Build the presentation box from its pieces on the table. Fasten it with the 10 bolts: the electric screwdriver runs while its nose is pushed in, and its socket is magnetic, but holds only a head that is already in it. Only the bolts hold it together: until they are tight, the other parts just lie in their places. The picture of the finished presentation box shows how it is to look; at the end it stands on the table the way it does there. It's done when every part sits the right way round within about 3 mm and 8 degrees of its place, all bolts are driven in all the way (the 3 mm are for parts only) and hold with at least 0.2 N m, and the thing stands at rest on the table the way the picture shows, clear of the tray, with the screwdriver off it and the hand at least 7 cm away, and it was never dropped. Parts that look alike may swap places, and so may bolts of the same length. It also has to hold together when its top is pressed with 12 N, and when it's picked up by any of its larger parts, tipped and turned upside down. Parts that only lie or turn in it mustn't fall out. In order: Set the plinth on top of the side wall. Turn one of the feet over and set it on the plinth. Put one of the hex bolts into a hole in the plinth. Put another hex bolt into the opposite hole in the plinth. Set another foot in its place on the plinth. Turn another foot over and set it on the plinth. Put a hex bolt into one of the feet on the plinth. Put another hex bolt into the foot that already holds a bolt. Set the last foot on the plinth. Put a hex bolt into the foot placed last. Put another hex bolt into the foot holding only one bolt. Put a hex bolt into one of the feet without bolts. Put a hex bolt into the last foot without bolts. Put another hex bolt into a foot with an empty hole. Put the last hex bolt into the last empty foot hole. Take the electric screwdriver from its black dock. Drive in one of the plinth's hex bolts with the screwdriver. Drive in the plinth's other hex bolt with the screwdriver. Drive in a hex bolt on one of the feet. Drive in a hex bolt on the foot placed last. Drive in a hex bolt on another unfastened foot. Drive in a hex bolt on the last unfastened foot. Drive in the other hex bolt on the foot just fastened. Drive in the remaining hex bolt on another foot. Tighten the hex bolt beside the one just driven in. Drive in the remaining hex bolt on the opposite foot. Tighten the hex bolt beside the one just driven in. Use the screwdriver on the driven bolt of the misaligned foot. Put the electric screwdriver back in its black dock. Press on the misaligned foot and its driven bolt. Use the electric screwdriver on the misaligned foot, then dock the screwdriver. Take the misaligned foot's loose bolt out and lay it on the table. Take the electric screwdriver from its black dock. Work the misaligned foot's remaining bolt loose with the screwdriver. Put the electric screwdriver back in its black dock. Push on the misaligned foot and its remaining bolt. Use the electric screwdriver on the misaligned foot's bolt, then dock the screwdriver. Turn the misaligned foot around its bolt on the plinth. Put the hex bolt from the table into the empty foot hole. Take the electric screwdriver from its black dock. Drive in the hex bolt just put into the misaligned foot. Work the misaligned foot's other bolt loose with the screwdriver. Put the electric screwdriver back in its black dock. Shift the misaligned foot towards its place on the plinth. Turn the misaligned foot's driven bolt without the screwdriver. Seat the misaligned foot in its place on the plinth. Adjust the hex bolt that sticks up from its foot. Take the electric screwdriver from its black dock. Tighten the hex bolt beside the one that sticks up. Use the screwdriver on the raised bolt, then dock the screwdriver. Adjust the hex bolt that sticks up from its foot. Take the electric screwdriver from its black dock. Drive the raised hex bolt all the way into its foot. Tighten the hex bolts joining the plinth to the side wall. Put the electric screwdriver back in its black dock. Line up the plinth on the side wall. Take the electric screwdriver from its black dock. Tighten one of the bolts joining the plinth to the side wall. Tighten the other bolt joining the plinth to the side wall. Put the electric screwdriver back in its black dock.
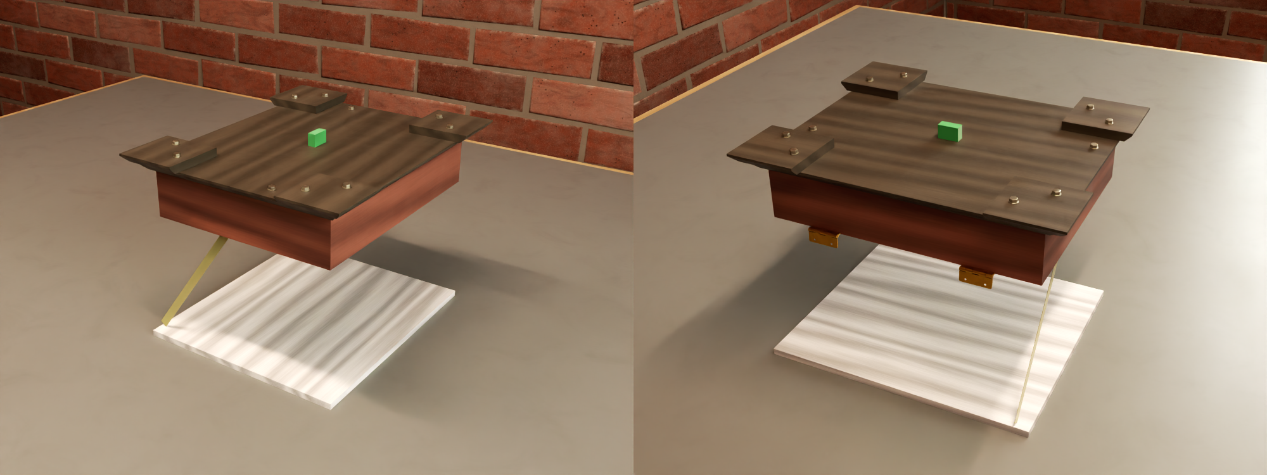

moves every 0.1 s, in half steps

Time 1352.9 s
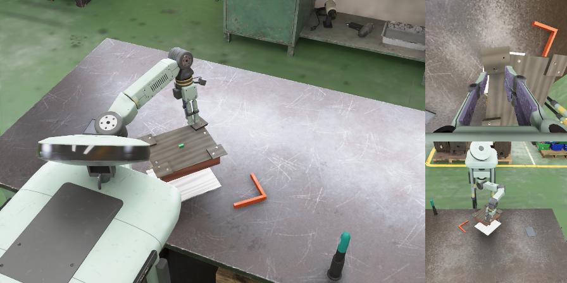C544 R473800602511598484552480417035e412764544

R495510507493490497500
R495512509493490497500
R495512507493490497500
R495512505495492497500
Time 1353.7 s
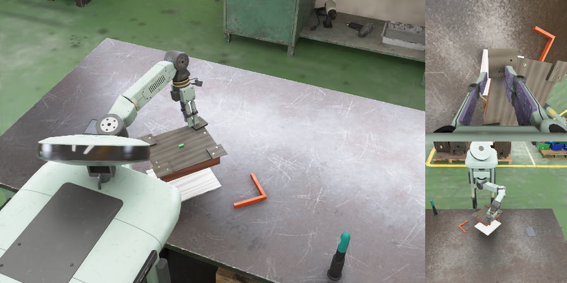C544 R472805604516597479558474423035e412767545

R498504500
R498502500
R500504500
hold
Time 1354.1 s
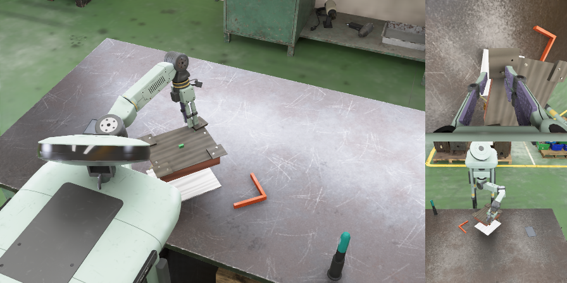C544 R472806604516597479558474423035e411768545

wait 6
R500502500
hold
hold
hold
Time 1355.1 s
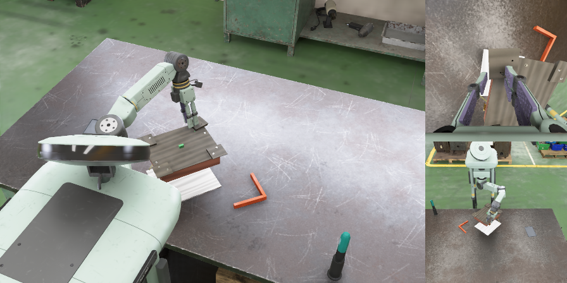C544 R472806604516597480558474423035e411768545

hold
hold
hold
hold
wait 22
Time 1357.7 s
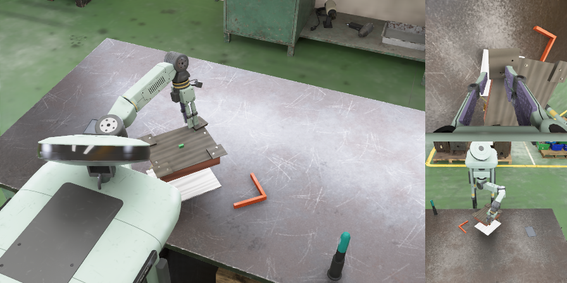C544 R472806604516597480558474423035e411768545

hold
hold
hold
hold
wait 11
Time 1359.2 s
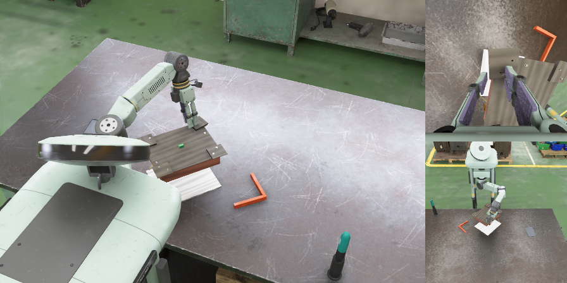C544 R472806604516597479558474423035e411768545

R502500498
hold
hold
hold
hold
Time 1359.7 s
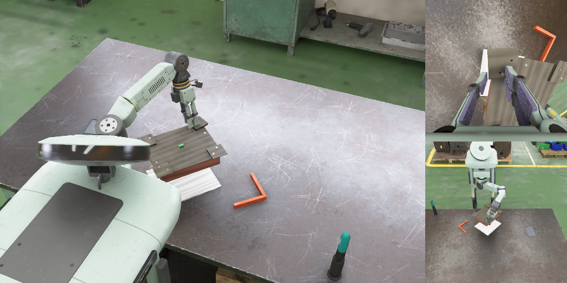C544 R472806603516597479558474423035e411768545

hold
hold
hold
R500500500500500500483
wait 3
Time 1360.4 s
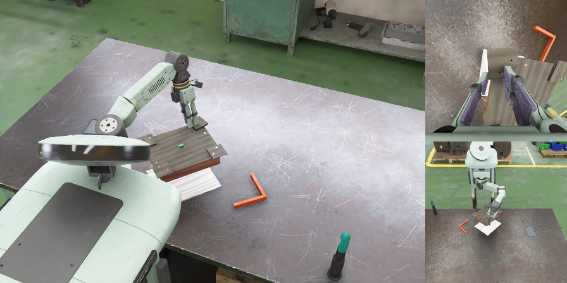C544 R472806603516597479558474423030e411768545

hold
hold
hold
hold
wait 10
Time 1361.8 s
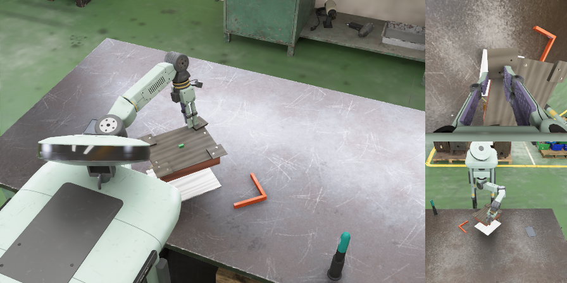C544 R472806603516597479559474423029e411768544

hold
hold
hold
hold
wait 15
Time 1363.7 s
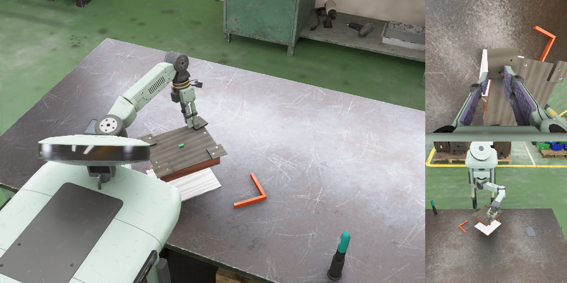C544 R472806603516597479559474423029e411768545

hold
hold
hold
hold
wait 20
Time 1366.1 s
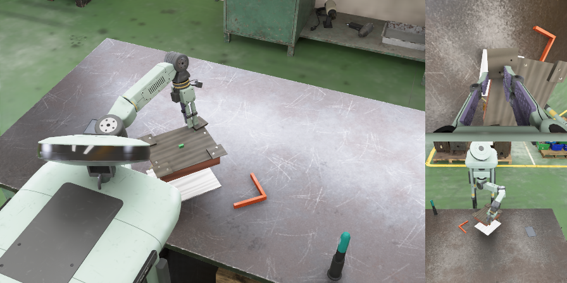C544 R472806603516597479559474423029e411768545

hold
hold
hold
hold
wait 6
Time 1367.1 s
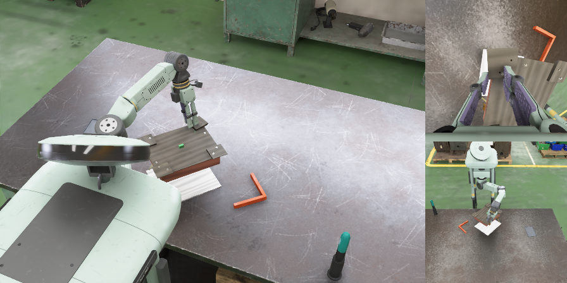C544 R472806603516597479559474423029e411768545

hold
hold
hold
hold
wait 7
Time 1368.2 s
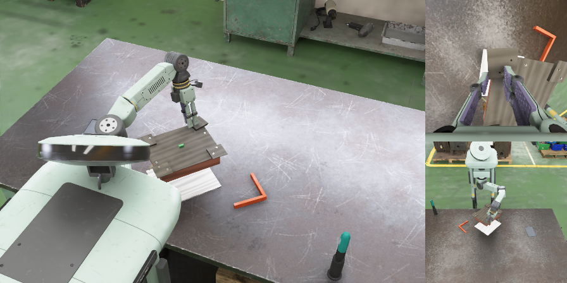C544 R472806603516597479559474423029e411768544

hold
hold
hold
hold
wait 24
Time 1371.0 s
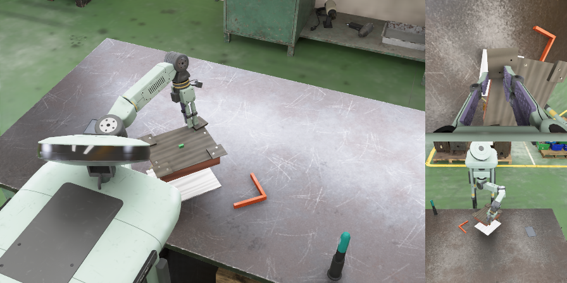C544 R472806603516597479559474423029e411768545

hold
hold
hold
hold
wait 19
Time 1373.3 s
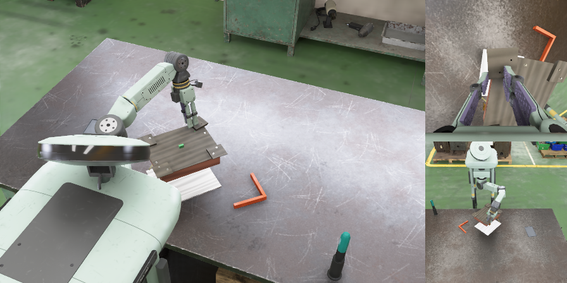C544 R472806603516597479559474423029e411768545

hold
hold
hold
hold
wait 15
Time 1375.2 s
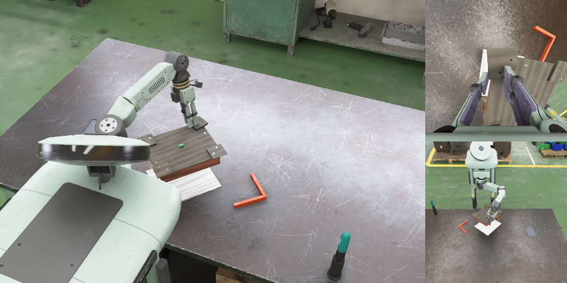C544 R472806603516597479559474423029e411768544

hold
hold
hold
hold
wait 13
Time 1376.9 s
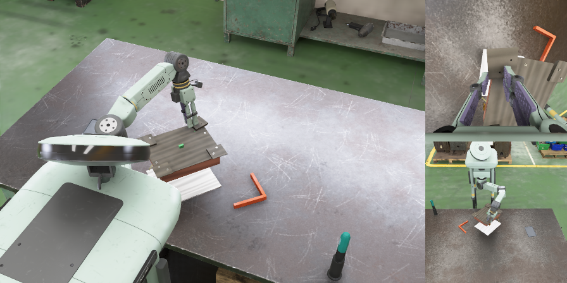C544 R472806603516597479559474423029e411768544

hold
hold
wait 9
R500500500500500500515
R500500500500500500508
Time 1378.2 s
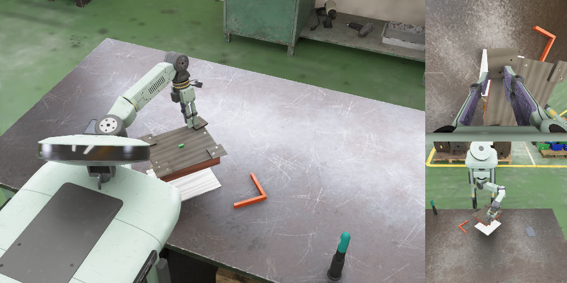C544 R472806603516597479559474423034e411768544

hold
hold
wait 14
R500496502
R498490502
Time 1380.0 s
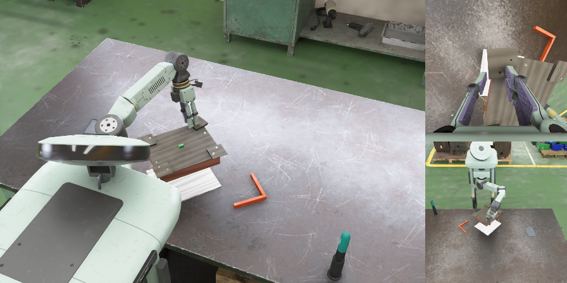C544 R472805604516597479559474423037e411768545

R498482502
R502474498
R510468490500498502507
R524470476500494502500
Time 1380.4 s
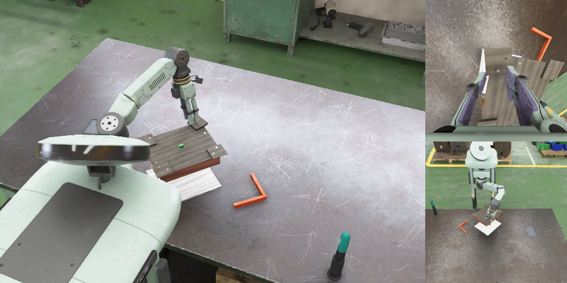C544 R473800602515597480560474424043e413765544

R538474459500492502500
R551482443501490504500
R565490428501486506500
R572496421501486506500
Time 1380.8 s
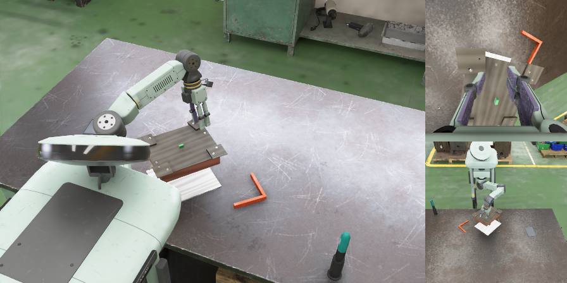C544 R485797590514597482567477429044e411761543

R576498420501486504500
R576498420501484504500
R578498420501484504500
R575496418499484504500
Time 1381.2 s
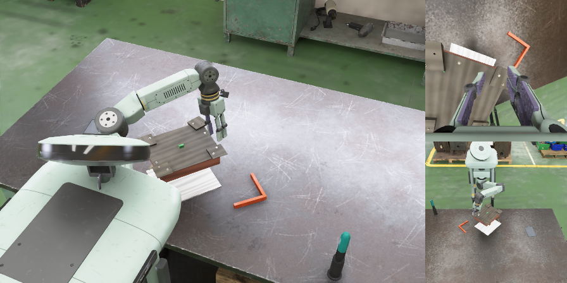C544 R500796573512598485574481436044e413757542

R575496418499484504500
R575496416501484504500
R573498418501486504500e544500511
R577496418501486504500
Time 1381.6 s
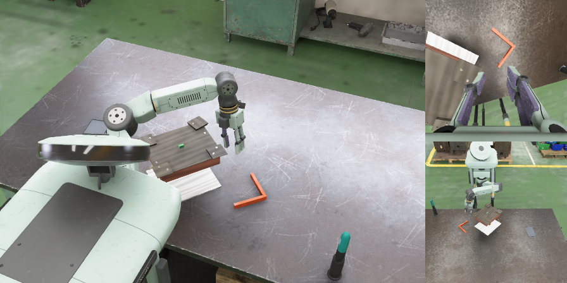C544 R515795556510599486582484445044e421754542

R576498420501484504500e560498508
R576496420503484504500e566504509
R573498418503484504500
R572498423501484504500e571494502
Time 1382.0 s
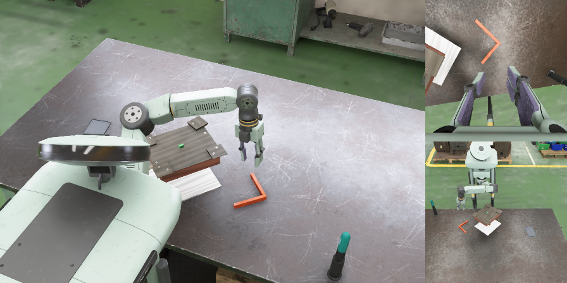C544 R528795541509599489587487453044e435754544

R573498418501484504500e582506502
R575498418501486504500
R574500422503486504500
R578496420503484504500e591500484
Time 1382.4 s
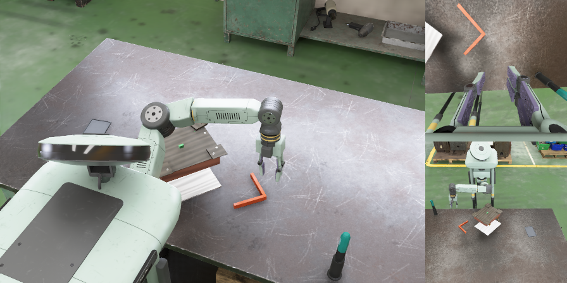C544 R545795523506599492593492464044e452752542

R576496420502484502500e595512484
R575500418500484502500
R574498420503484504500
R573496418503484504500
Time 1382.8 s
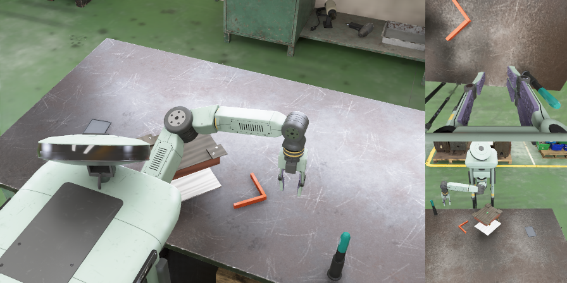C544 R561794506503600494597495475044e471752536

R575498418502484502500
R574500422504484501500
R574498420504486501500
R575498418502486502500
